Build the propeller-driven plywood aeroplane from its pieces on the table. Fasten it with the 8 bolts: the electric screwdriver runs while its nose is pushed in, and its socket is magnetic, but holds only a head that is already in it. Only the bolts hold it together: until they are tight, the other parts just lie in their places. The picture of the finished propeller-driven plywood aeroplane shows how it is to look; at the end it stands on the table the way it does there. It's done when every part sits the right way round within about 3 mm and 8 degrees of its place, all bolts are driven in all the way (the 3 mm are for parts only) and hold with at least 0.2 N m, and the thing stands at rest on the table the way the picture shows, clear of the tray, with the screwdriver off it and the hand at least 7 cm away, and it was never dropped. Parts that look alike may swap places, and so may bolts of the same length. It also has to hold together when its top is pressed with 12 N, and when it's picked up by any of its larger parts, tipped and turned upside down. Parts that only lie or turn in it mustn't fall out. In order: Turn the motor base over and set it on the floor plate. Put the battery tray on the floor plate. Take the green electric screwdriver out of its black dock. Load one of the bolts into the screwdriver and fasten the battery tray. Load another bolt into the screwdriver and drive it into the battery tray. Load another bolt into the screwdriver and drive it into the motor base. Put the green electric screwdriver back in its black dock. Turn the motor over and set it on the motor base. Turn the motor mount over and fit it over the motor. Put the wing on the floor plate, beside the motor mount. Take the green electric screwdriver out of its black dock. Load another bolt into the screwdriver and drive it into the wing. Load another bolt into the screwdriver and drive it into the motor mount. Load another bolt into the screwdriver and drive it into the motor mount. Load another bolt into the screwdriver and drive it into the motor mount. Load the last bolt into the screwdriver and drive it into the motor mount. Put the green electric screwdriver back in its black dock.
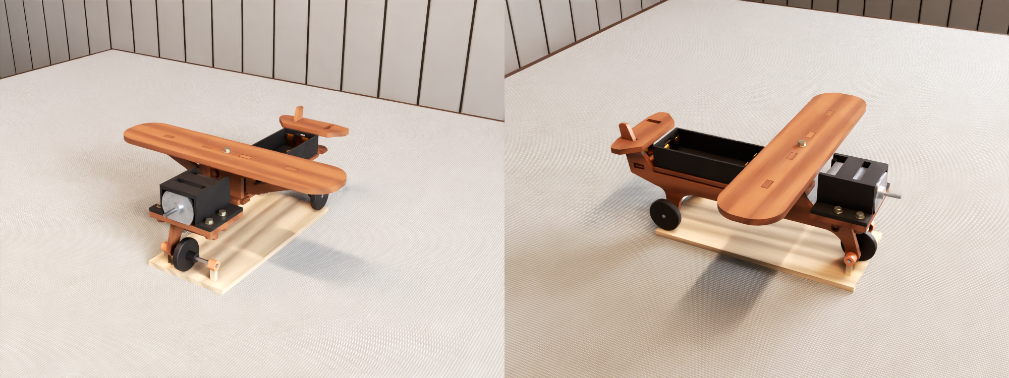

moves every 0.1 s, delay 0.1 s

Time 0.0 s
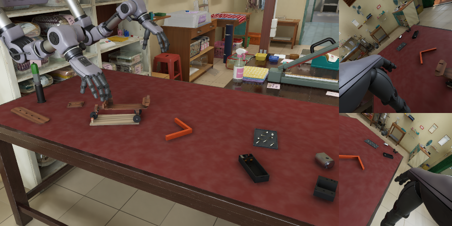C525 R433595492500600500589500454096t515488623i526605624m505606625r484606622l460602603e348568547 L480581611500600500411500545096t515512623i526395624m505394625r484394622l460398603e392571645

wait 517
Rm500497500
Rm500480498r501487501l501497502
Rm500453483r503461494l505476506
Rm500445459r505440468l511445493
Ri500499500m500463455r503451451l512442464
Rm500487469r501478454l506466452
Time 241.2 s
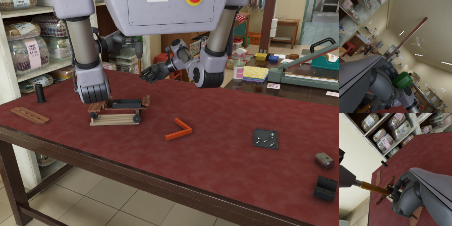C525 R467606564427538444450526583000t515539608i521551610m505544568r488541560l473539554e534578492 L466558557600504493492521403027t515475624i522433625m505433625r487434622l469439609e441578461

Li499520493r498503499
Li499520493r498503499
Li499520493r498503499
Li499520493r498503500
Li499520493r498503500
Li499520493r498503499
Lt504468488i499520493r498504499
Li499520493r498504499
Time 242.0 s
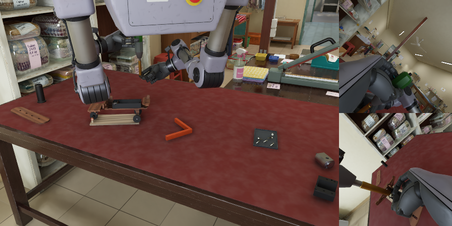C525 R467606564427538444450526583000t515539608i521551610m505544568r488541560l473539554e534578492 L466558557600504493492521403027t515475624i522433625m505433625r487434622l469439609e441578461

Li499520493r498503499
R499500500499501500500 Li499520493r498503499
R497498500497503499500 Li499520493r498503499
R496496500495505499500 Li499520493r498503499
R497495500496504499500 Li499520493r498503499
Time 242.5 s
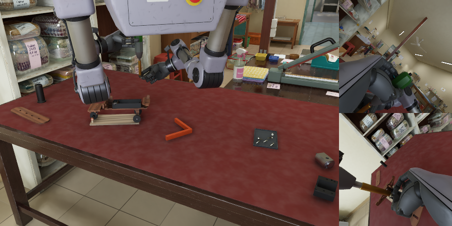C525 R466606564425537445453529583000t515539608i521551610m505544568r488541560l473539554e533578491 L466558557600504493492521403027t515475624i522433625m505433625r487434621l469439609e441578461

R499496500 Li499520493r498503500
R501498501 Li499520493r498502500
R501499502 Li499520493r498503499
R501499502499500502500 Li499520493r498504499
R501500502497499504500 Li499520493r498503499
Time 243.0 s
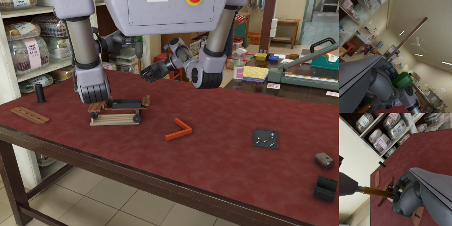C525 R466604565424536446455531584000t515539608i521551610m505544568r488541560l473539554e533578490 L466558557600504493492521403027t515475624i522433625m505433625r487433622l469439609e441578461

R500501500493498508500 Li499520493r498503499
R499502500490498512500 Li499520493r498503499
R498502499488498514500 Li499520493r498503499
R499501499489498513500 Li499520493r498503500
R499500499492498510500 Li499520493r498502500
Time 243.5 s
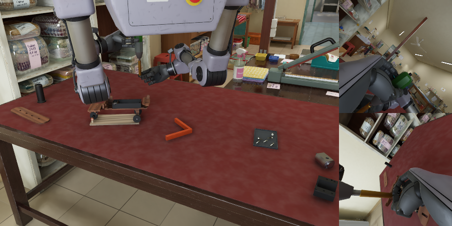C525 R465604564422513439446535577000t515540608i521551610m505544568r488541560l473539554e537577495 L466558557600504493492521403027t515475624i522433625m505433625r487433621l469439609e441578461

R499499499494499507500 Li499520493r498503500
Li499520493r498504499
R499501500 Li499520493r498504499
R499501500 Li499520493r498504499
Li499520493r498503499
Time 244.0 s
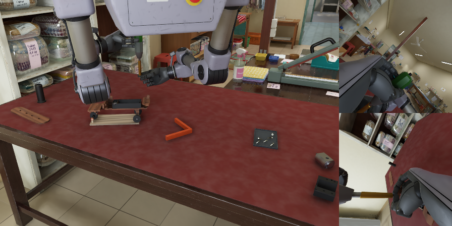C525 R465604564422503438442535574000t515540608i521551610m505544568r488541560l473539554e539577498 L466558557600504493492521403027t515475624i522433625m505433625r488434622l469439609e441578460

Li499520493r498503499
Li499520493r498503499
Li499520493r498503499
Li499520493r498503499
Li499520493r498503499
Li499520493r498503500
Li499520493r498502500
Li499520493r498503499
Li499520493r498504499
Li499520493r498503499
Ri500495496 Li499520493r498503499
Li499520493r498503499
Li499520493r498503500
Li499520493r498502500
Li499520493r498503499
Li499520493r498504499
Li499520493r498503499
Li499520493r498503499
